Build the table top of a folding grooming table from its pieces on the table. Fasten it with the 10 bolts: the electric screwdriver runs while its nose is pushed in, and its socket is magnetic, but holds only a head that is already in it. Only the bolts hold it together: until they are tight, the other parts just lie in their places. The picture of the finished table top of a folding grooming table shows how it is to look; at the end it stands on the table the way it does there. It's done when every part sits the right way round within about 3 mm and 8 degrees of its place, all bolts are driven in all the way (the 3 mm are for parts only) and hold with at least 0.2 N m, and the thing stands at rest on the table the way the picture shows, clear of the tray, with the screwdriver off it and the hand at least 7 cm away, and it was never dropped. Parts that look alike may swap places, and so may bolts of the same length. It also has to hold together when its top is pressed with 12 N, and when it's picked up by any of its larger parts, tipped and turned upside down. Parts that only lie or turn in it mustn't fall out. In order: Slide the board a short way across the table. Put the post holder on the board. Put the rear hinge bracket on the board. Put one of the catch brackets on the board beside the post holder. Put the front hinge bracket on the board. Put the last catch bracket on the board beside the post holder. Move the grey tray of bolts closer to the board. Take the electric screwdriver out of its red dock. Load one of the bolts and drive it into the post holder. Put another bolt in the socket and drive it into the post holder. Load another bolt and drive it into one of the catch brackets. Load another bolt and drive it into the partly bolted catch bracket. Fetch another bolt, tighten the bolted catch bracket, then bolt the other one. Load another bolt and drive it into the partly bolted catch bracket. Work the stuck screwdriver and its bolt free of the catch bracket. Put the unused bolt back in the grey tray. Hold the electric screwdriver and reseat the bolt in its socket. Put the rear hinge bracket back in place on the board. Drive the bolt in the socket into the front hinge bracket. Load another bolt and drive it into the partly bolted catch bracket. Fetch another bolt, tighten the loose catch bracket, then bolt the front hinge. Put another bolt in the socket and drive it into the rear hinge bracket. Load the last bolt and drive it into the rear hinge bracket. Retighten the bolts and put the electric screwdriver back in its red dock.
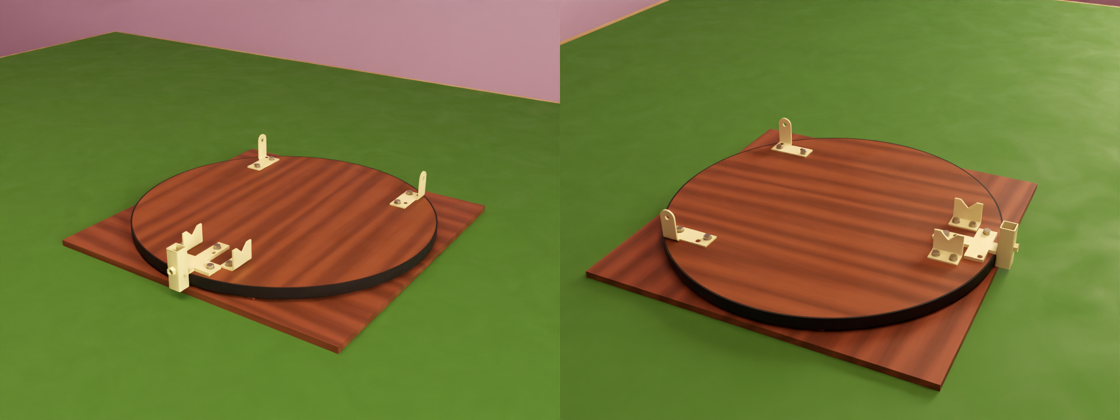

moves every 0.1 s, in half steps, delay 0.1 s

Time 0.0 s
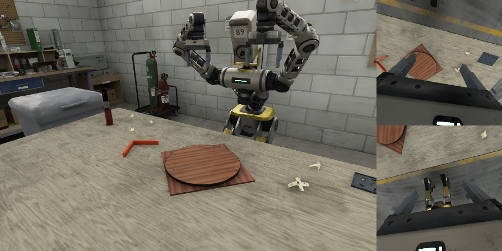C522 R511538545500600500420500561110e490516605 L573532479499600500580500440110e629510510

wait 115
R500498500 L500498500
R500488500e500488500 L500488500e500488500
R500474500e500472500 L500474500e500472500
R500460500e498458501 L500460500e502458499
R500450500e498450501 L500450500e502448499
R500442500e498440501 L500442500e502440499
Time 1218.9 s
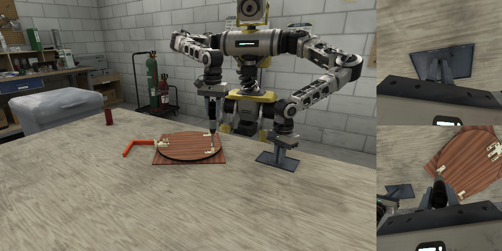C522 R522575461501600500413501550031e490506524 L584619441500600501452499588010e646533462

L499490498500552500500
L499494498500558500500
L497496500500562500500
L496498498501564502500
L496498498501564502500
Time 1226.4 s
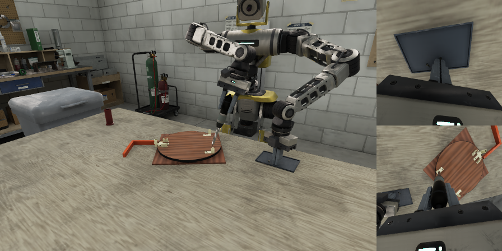C522 R533569459470595500417474549031e510500516 L582620439499600500551501414002e642529460

R499516506 L501494502
R500522507 L500482500
R500524507 L497470500500496500500
R502522506 L497466502501490504500
R501518504 L498468507504480512500
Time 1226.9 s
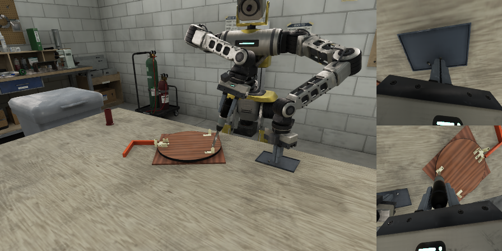C522 R533574460470595500417474550031e509502516 L582617440499600500552501415002e643527459

R502512503 L495476514509468519500
R504506502 L491482519512458523500
L489488523514452527500
R503500500 L490492524517448527500
R503500498 L491492521520448527500
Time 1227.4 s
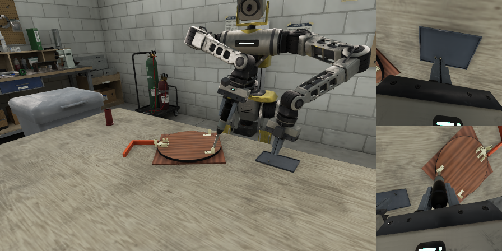C522 R533577461470595500417473549031e509503516 L580611443481598505574518436002e653526462

L491490521523448528500
R502498496 L489490523526450528500
R502498499 L489490523529452526500
R501498502 L491490521532454526500
R497498502499500496500 L491490521533456525500
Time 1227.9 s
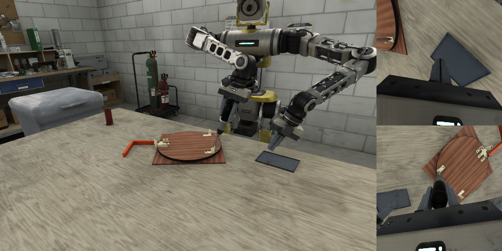C522 R534577460470595501417473549031e510504515 L577608449454588510586548483002e664528467

R490496503499500488500 L491488521538456525500
R477494502500500480500 L492488523539458523500
R466494500501500474500 L494488522542462524500
R463494500502500472500 L494488522544464523500
R463494500500500473500 L493488520546464523500
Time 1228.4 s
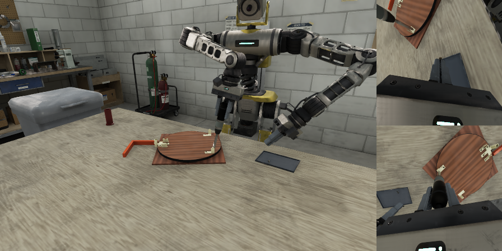C522 R529576461482598500415484549031e501504519 L575605455431570515570562535002e671531473

R467494499500500476500 L491486521546468523500
R476496500500500483500 L491486521548470522500
R486498501500500490500 L493486520551474522500
R494500502 L493486520554476523500
L494486522555478522500e504522512
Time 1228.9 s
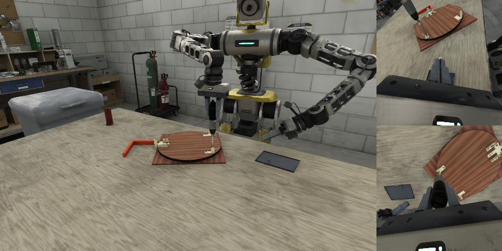C522 R521576461500600500413500549031e491506524 L573602461414547519542547577002e675537478

L494484522555482522500
L491484519551484519500
L484488519546488516500
L476490518537492513500
L467492516521496509500
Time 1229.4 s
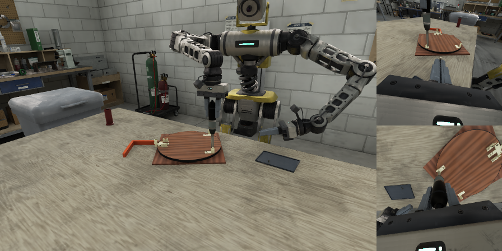C522 R521576461500600500413500549031e490507524 L571598466404521520523510597002e675543482

L465492513511498505500
L471496508
L482498503
L493500500
hold
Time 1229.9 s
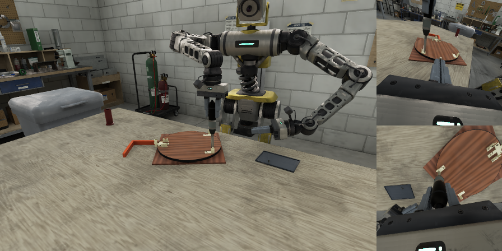C522 R521576461500600500413500549031e490507524 L563597469403515520520500598002e671548481

hold
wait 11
R500500500
R501502502
R501504502
R500506500
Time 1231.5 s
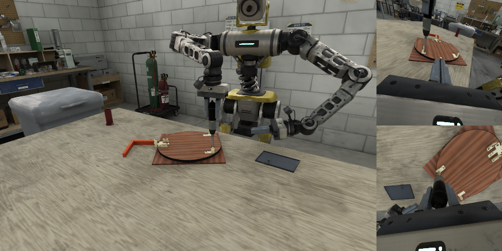C522 R521576461500600500413500549031e490507524 L563597469403515520520500598002e671548481

R498506501
R500506503
hold
R500506500
hold
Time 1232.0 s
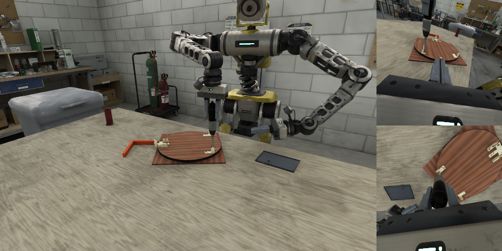C522 R521577461500600499413501549031e490507524 L563597469403515520520500598002e671548481

R500506500
R500506500
hold
R501506502
hold
R501506504
hold
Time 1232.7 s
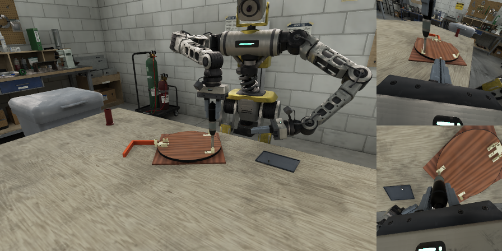C522 R521577461500600500413500549031e491507524 L563597469403515520520500598002e671548481

R498506501
hold
R498506501
hold
hold
R501504502
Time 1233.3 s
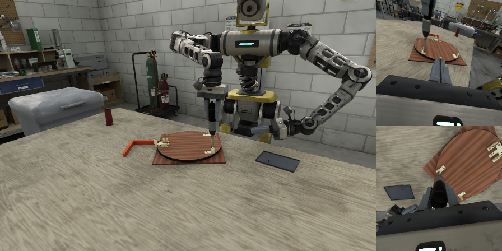C522 R521577461500600499413501549031e490507524 L563597469403515520520500598002e671548481

Re503496498
R501506502
hold
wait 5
R501504502
R501502502
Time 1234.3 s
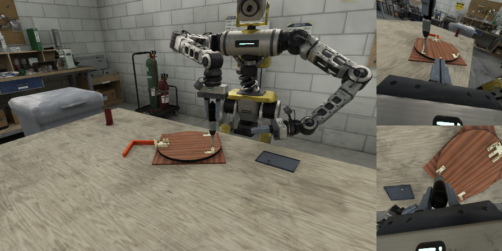C522 R521577461500600499413500549031e491507524 L563597469403515520520500598002e671548481

hold
R500502500
hold
R501502502
hold
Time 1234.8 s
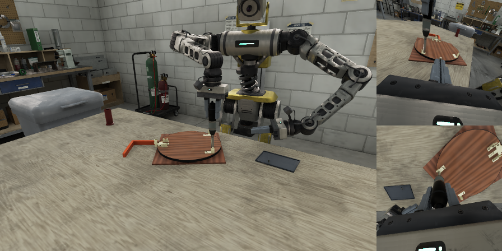C522 R521577461500600500413500549031e491507524 L563597469403515520520500598002e671548481

hold
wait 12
R500506500
R501508502
R501510502
R501510502
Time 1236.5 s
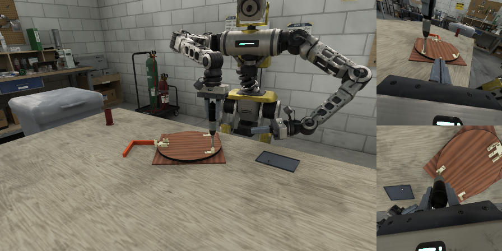C522 R521577461500600499413500549031e491507524 L563597469403515520520500598002e671548481

R501510502
hold
R501510502
hold
R501510502
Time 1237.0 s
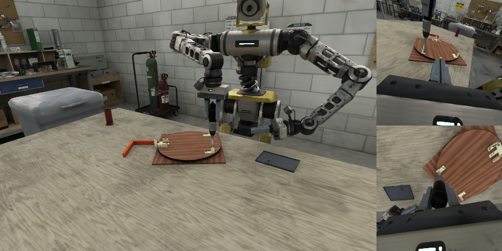C522 R522578461500600499413500549031e491507524 L563597469403515520520500598002e671548481

R501512502
hold
hold
R500512500
hold
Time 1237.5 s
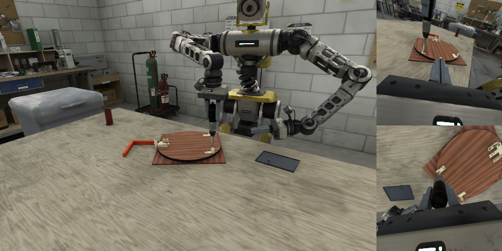C522 R522578461500600499413500549031e491507524 L563597469403515520520500598002e671548481

hold
hold
R501510502500500500500
hold
hold
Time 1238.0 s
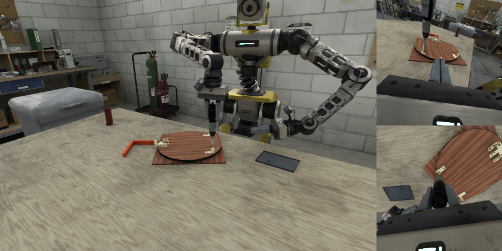C522 R522578461500600499413500549031e491507524 L563597469403515520520500598002e671548481

hold
hold
hold
hold
R500506500
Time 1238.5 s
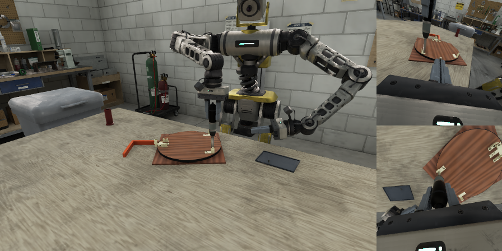C522 R522578461500600499413500549031e491507524 L563597469403515520520500598002e671548481

R500504500
R500500500
R500500500
R500498500
hold
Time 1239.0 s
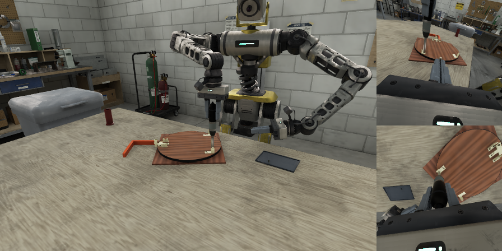C522 R522578461500600499413500549031e491507524 L563597469403515520520500598002e671548481

hold
hold
hold
hold
hold
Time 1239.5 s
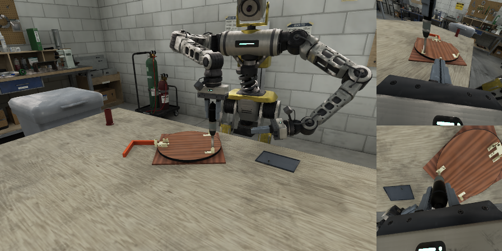C522 R522578461500600499413500549031e491507524 L563597469403515520520500598002e671548481

L500500500
hold
hold
hold
hold
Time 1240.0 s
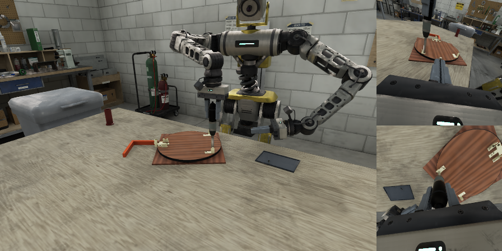C522 R522578461500600499413500549031e491507524 L563597469403515520520500598002e671548481

hold
hold
hold
hold
hold
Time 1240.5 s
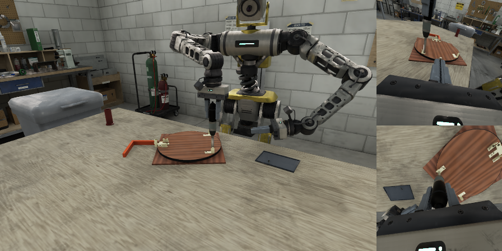C522 R522578461500600499413500549031e491507524 L563597469403515520520500598002e671548481

R500502500
R501506502
R501508502
R501510502
R500510500
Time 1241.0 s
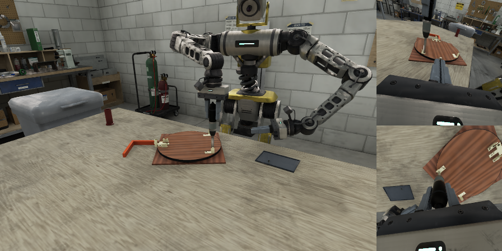C522 R522578461500600499413500549031e491507524 L563597469403515520520500598002e671548481

R500510500
hold
hold
R501508502
hold
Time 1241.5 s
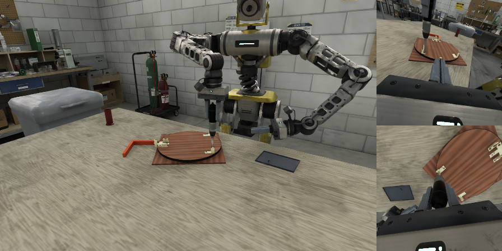C522 R522578461500600499413500549031e491507524 L563597469403515520520500598002e671548481

hold
hold
hold
hold
hold
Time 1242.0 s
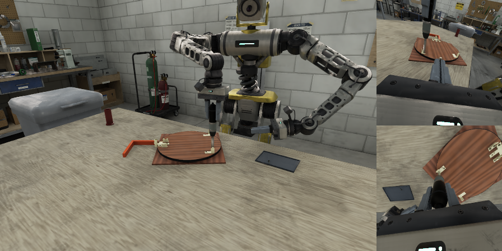C522 R522579461499600499413500549031e491507524 L563597469403515520520500598002e671548481

hold
hold
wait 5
R500504500
R500502500
R500498500
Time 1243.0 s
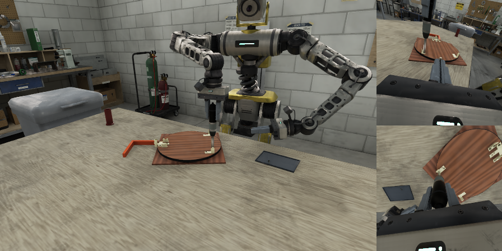C522 R522578461500600499413500549031e491507524 L563597469403515520520500598002e671548481

R501498502
R501498502
hold
R500498500
hold
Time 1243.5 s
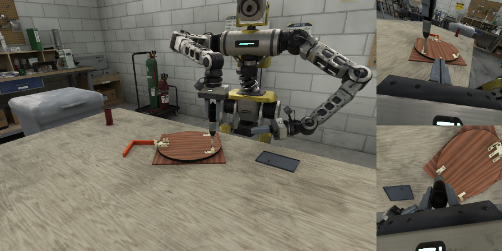C522 R522578461500600499413500549031e491507524 L563597469403515520520500598002e671548481

hold
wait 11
R501492502
R501484502
R504466502
R513450501
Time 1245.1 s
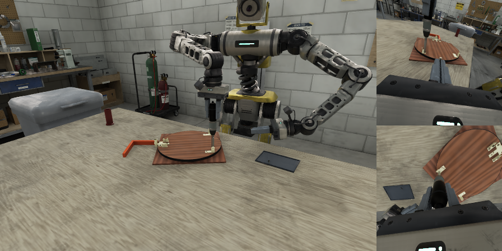C522 R522575461500600500413500549031e491506524 L563597469403515520520500598002e671548481

R532442504
R555440504
R570446511
R579450514
R583450516
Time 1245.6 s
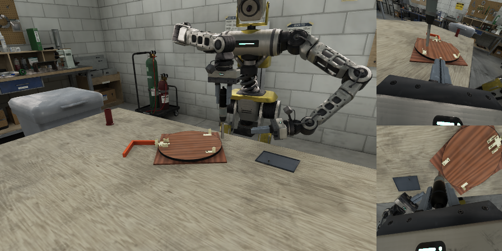C522 R534562463500600499413500549031e494499523 L563597469403515520520500598002e671548481

R583450519502500499500e542466487
R581456515
R578464512
R570478511
R557488510
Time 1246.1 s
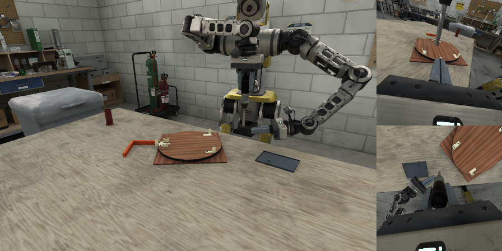C522 R556551467500600500413500549031e505492519 L563597469403515520520500598002e671548481

R540496508
R524498505
R511500502
hold
hold
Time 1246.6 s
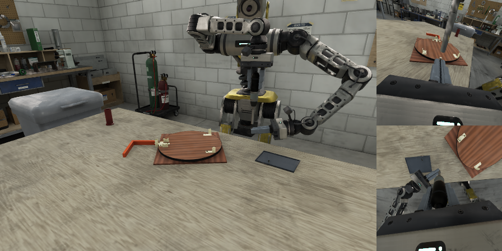C522 R564551468500600500413500549031e511491518 L563597469403515520520500598002e671548481

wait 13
R498502501
R498508501
R498514501
R498518501
R498516501 L500498500
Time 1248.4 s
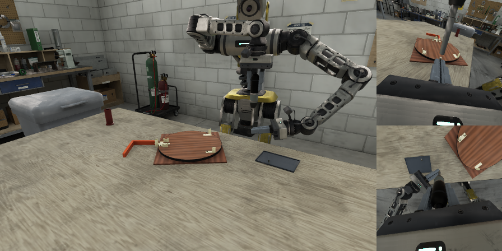C522 R563553468501600500413500549031e511492517 L563597469403515520520500598002e671548481

R498514501
R500512500
R499512498
R497512500
R498512501
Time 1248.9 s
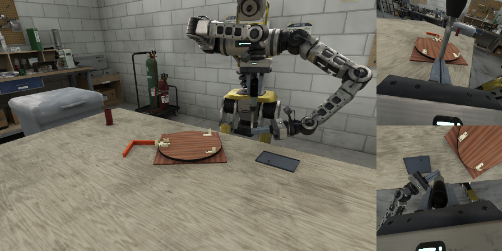C522 R563556468501600500413501549031e511494517 L563597469403516520520500598002e671547481

R498510501
hold
R500504500
R500500500
R501498502
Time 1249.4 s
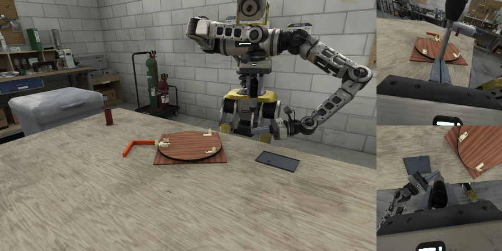C522 R563557468501600500413501549031e510494517 L563597469403516520520500598002e671547481

hold
hold
hold
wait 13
L500498500500500500515
L500498500500500500505
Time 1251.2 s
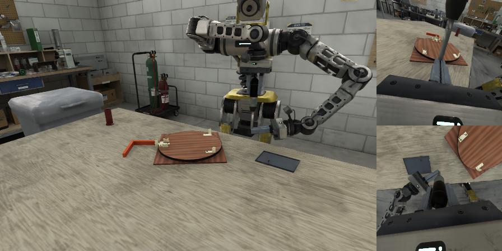C522 R563556468501600500413500549031e510494517 L563597469403515520520500598002e671547481

L500498500498500501506
hold
hold
hold
hold
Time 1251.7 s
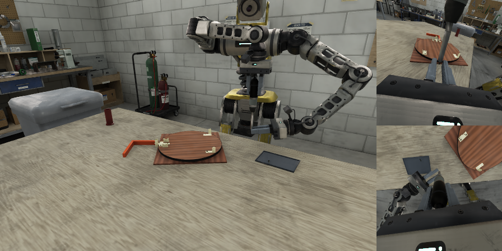C522 R563557468500600500413500549031e510494517 L563596469403515520520501598011e671547481

hold
R500496500
R500492500 L503502500
R495488504501500502500 L509502499
R484486512502500503500 L520502497
R467494522503500508500 L528500494499500498500
R450508537505500511500 L533502491491502494500
